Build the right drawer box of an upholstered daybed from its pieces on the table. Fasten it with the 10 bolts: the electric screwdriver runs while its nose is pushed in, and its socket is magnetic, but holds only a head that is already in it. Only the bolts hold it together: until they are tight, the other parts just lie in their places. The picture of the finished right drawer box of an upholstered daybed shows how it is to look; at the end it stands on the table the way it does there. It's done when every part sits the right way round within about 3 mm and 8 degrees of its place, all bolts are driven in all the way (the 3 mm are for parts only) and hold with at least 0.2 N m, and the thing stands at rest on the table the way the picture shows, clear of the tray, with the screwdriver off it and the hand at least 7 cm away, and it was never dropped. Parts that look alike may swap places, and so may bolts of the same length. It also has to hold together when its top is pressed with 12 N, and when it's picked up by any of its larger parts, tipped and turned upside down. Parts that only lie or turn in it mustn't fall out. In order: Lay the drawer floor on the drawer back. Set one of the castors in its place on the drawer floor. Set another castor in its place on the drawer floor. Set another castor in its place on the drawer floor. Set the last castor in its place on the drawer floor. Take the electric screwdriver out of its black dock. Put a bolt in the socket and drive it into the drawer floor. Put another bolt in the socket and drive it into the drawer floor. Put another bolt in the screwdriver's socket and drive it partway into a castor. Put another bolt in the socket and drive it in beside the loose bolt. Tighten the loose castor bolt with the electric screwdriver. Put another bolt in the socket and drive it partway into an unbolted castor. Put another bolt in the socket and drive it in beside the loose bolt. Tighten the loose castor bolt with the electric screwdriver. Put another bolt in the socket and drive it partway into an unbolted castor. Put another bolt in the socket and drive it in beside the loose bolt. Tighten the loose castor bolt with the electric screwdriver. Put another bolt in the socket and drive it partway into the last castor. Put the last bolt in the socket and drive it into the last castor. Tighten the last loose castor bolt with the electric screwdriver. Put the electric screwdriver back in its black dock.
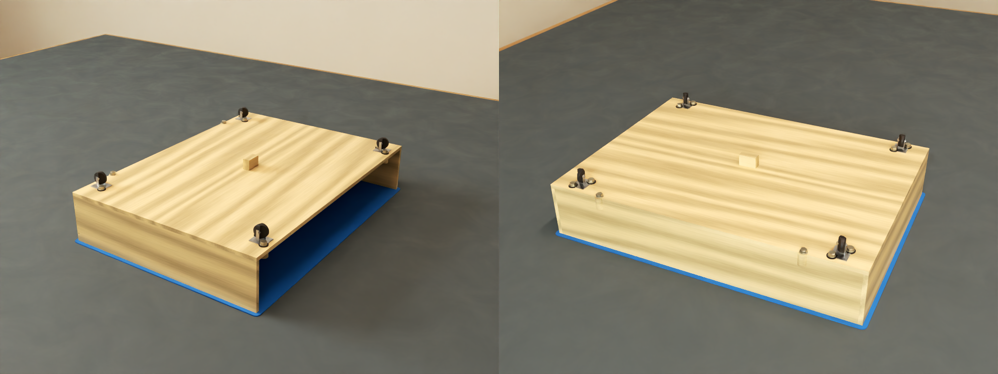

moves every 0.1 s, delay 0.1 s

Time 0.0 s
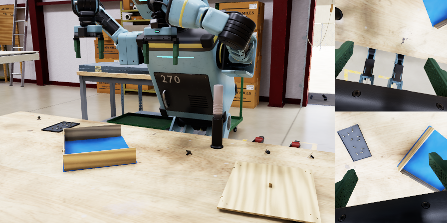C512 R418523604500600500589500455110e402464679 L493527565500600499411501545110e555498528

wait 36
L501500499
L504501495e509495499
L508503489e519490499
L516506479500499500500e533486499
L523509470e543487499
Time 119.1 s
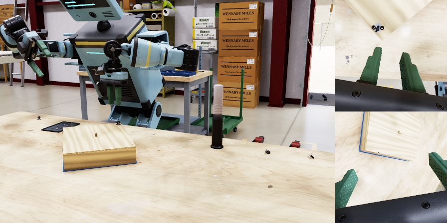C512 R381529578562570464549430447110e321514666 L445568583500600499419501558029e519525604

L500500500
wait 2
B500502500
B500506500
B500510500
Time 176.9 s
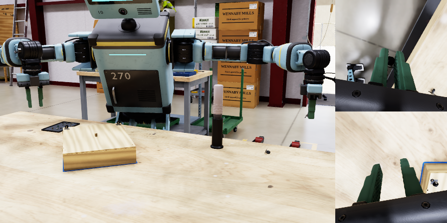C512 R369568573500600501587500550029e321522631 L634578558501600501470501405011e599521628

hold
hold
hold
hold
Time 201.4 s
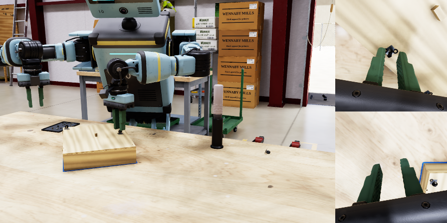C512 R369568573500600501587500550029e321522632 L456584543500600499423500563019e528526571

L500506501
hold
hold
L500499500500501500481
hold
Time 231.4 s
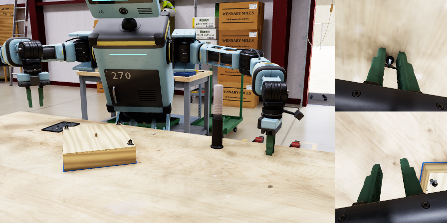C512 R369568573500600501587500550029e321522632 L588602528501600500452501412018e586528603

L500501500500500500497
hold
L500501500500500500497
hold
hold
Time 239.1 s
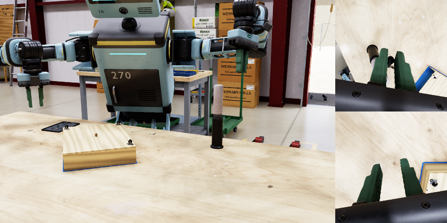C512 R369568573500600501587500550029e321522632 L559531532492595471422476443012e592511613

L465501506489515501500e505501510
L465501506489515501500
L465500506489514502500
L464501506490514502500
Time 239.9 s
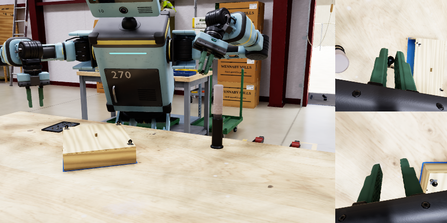C512 R369568573500600501587500550029e321521632 L527531538470581449408462493012e595514617

L464501508489514501500e499500498
L464501508489515501500
L464501508489515502500
L464501509490514502500
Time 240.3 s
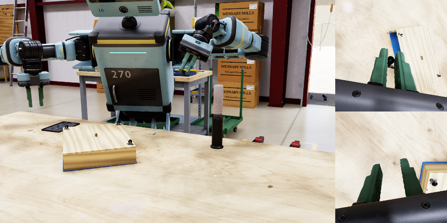C512 R369568573500600501587500550029e321521632 L511532541457571444410461520012e594514616

L464500509490514501500
L464500509489515501500e494500489
L463500508489515501500
L463498508489514502500
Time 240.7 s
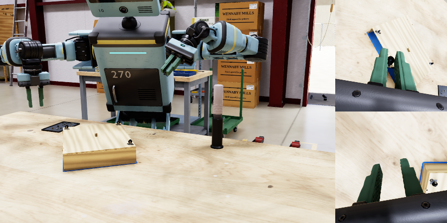C512 R369568573500600501587500550029e321522632 L495532545443561445418465546012e592515612

L463499508489514502500
L464501509489514501500
L464501509489515501500e488503483
L465500509489515501500
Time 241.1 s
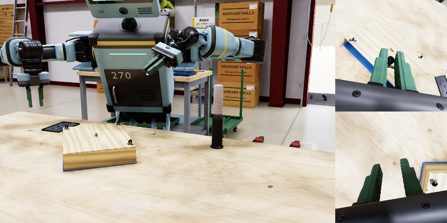C512 R369568573500600501587500550029e321522632 L478532549430551449431473568012e587518605

L466500510489514501500
L466501511490514502500
L466504510490514502500
L466508509489514501500
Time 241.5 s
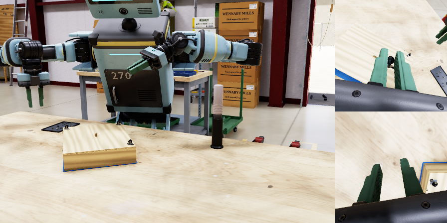C512 R369568573500600501587500550029e321522632 L462532554419541459449485585012e581520597

L469516508490513501500e483509484
L474525507492511501500
L483530505495507501500
L492533502498503500500
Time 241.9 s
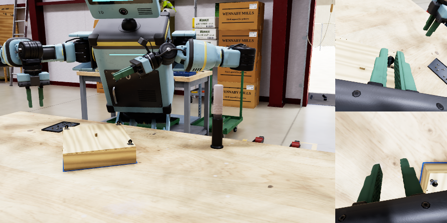C512 R369568573500600501587500550029e321522632 L449539557411535470467497594012e573525590

L497534500499501500500
L498533500
L499532500
L500531500
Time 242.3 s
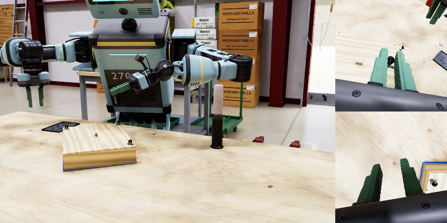C512 R369568573500600501587500550029e321522632 L446554558410534472470499595012e571534590

L501532500
L501532500
L501533500
L500533500
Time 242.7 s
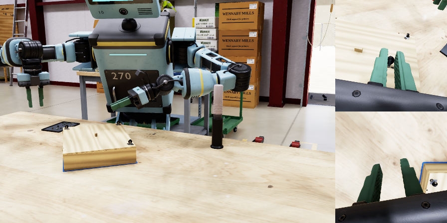C512 R369568573500600501587500550029e321522632 L446568558410534472470499595012e570543592

L500528500
L500520500
L500511499
L500504500
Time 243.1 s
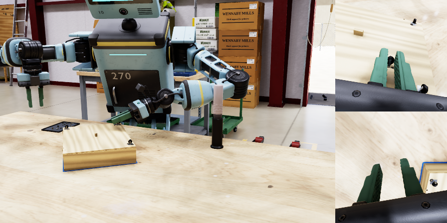C512 R369568573500600501587500550029e321522632 L446580558410534472470499595012e569550594

hold
hold
hold
hold
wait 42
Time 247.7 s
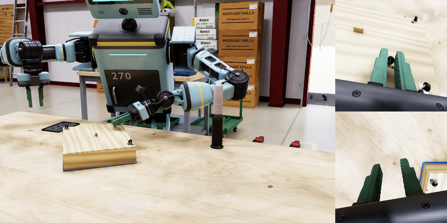C512 R369568573500600501587500550029e321522632 L446581558410534472470499595012e569551594

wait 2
L500500500500500500509
L500502500
L500504499
L499504500
L499503500
L500503500
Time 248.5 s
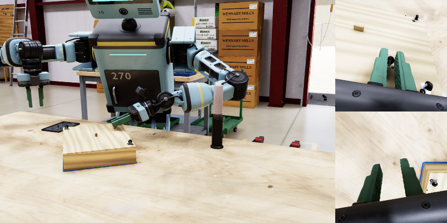C512 R369568573500600501587500550029e321522632 L446582558410534472470499595012e569551594

L500503500
hold
L501501500
L502501501
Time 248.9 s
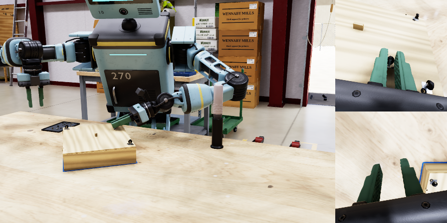C512 R369568573500600501587500550029e321522632 L446583558410533472470499595012e569552595

L503501501
hold
L502501500
L502502500
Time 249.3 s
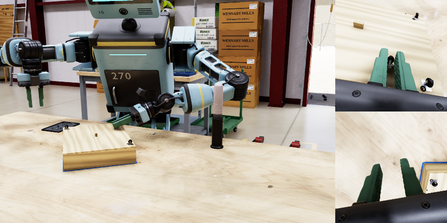C512 R369568573500600501587500550029e321522632 L447583558410534472470499595012e569552595

L503502500
hold
L501501500500500500514
L501501501500500500510
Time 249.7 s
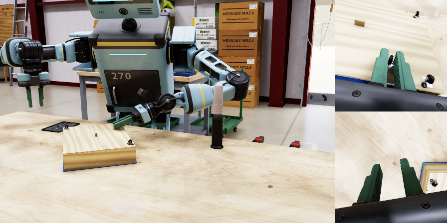C512 R369568573500600501587500550029e321522632 L448584558410534472470499595011e570551596

hold
L500499500
hold
hold
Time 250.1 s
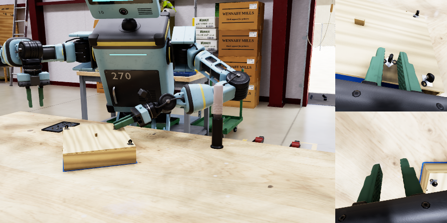C512 R369568573500600501587500550029e321522632 L448584558410534472470499595021e570551596

hold
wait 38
L500495500
L500488500500500499500
L499481499501500495500e500478489
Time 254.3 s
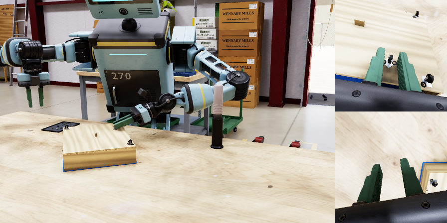C512 R369568573500600501587500550029e321522632 L448583558410534472470499595021e571551596

L499476499503500491500
L499480499504500487500
L499489500505501484500
L499496500505501483500
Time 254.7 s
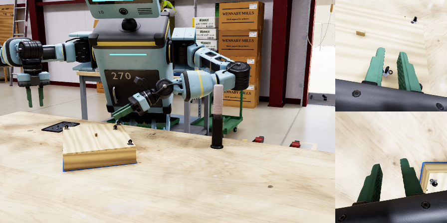C512 R369568573500600501587500550029e321522632 L448574558415546473470500595021e569539590

L500499500505500482500
L500500501505500482500
L501500501506501482500
L501500500506501482500e477475486
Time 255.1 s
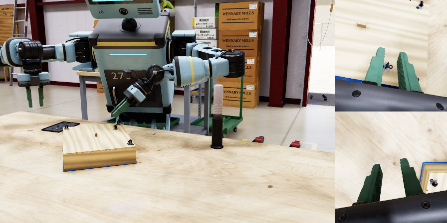C512 R369568573500600501587500550029e321522632 L448573558431569478470500595021e562527582

L501500500505500483500
L500500500505500483500
L501501501505500482500
L501499501505500482500
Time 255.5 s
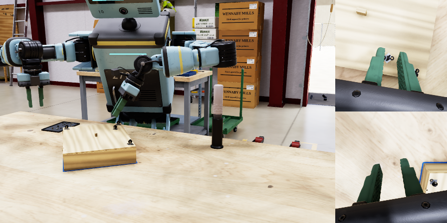C512 R369568573500600501587500550029e321522632 L448574558451586485471500596021e551517576

L502499501505500483500
L502499501505500483500e470483493
Re500500500 L502500500505501482500
L502503500505501482500
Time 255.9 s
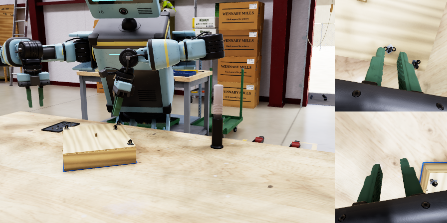C512 R369568573500600501587500550029e321523631 L449574559476597492471501596021e538510573

L501507501505500484500
L501514502504500489500
L500512500501500495500
L501509500
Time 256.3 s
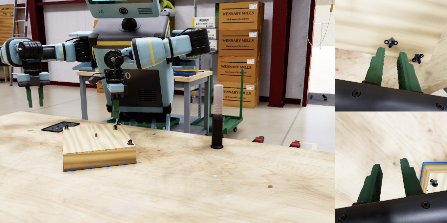C512 R369568573500600501587500550029e321522632 L450577559499600499472500596021e526508571

hold
L500501500
hold
hold
hold
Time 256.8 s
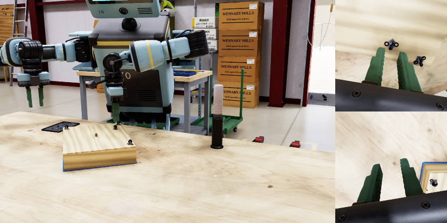C512 R369568573500600501587500550029e321522632 L450579559500600499472501596021e525509571

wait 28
L499503499500501500500
L498507499500502500500
L498511500500503500500
L498513500
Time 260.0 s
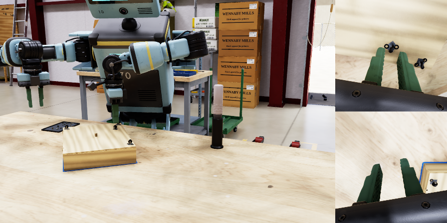C512 R369568573500600501587500550029e321522632 L449581559500600499474501597021e524510571

L499512500500501500500
L499509500
hold
L500501500
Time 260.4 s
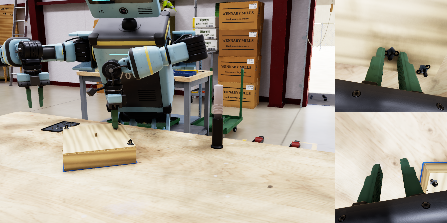C512 R369568573500600501587500550029e321522632 L449586559500600499476501597021e523513570

L500500500500500500479
hold
hold
hold
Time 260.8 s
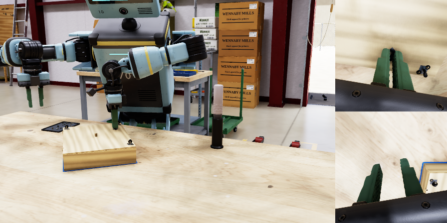C512 R369568573500600501587500550029e321522632 L449586559500600499476501597006e523513570

hold
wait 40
L500496500
L501490499
L501483499
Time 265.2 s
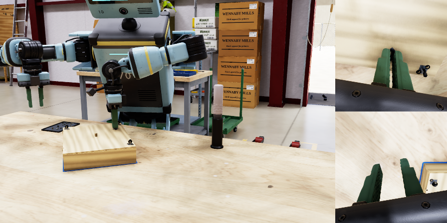C512 R369568573500600501587500550029e321522632 L449585559500600499476501597006e523513570

L500479500
L499483500
L499489500
L500495499
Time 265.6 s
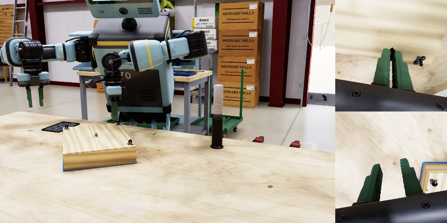C512 R369568573500600501587500550029e321522632 L449577559500600499476501597006e524509571

hold
hold
L500500500
hold
B500501493
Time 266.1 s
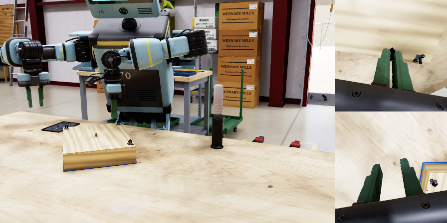C512 R369568573500600501587500550029e321522632 L449576558500600499476501597006e524509571

B501502481
B502503466
B503504453
B504506443
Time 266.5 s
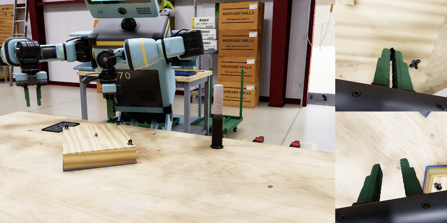C512 R364568578500600501589500545029e319522639 L443576559500600499481501598006e519509567

B504507435
B504507430
B504506429
B504506431
